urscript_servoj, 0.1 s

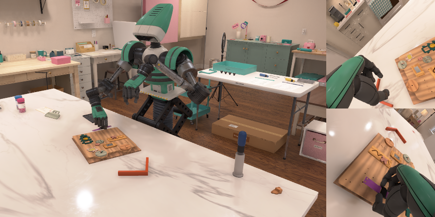R joints 45 19 -45 89 58 -71 -32, 505 21 35, 1 2 -100, 28 96 2, 9, tips 18 30 106, 18 63 108, 6 45 66, -10 42 59, -21 41 53. L joints 51 55 -16 110 59 -92 18, 532 304 275, 1 0 -100, -99 16 0, 18, tips 15 -23 125, 15 -69 126, 6 -43 74, -10 -40 66, -21 -39 60. Torso joints 230. Base. Camera 1406 1309 713, -70 -63 -34, -68 74 2
servoj([0.7904, 0.3252, -0.7864, 1.5536, 1.0053, -1.2321, -0.5560]) # right
rq_move(231) # right
set_thumb([0.018, 0.030, 0.106]) # right
set_index([0.018, 0.063, 0.108]) # right
set_middle([0.006, 0.045, 0.066]) # right
set_ring([-0.010, 0.042, 0.059]) # right
set_little([-0.021, 0.041, 0.053]) # right
servoj([0.8876, 0.9516, -0.2743, 1.9247, 1.0286, -1.6136, 0.3191]) # left
rq_move(208) # left
set_thumb([0.015, -0.023, 0.125]) # left
set_index([0.015, -0.069, 0.126]) # left
set_middle([0.006, -0.043, 0.074]) # left
set_ring([-0.010, -0.040, 0.066]) # left
set_little([-0.021, -0.039, 0.060]) # left
set_torso([0.230])
set_base([0.000, 0.000, 0.0000])

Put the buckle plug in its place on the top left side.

servoj([0.7850, 0.3227, -0.7884, 1.5416, 1.0059, -1.2214, -0.5662]) # right
rq_move(240) # right
set_thumb([0.017, 0.031, 0.105]) # right
set_index([0.019, 0.059, 0.107]) # right
set_middle([0.006, 0.044, 0.066]) # right
set_ring([-0.010, 0.042, 0.058]) # right
set_little([-0.021, 0.040, 0.054]) # right
set_thumb([0.015, -0.024, 0.125]) # left
set_index([0.015, -0.069, 0.125]) # left
set_little([-0.021, -0.039, 0.059]) # left
set_base([0.000, 0.000, -0.0001])
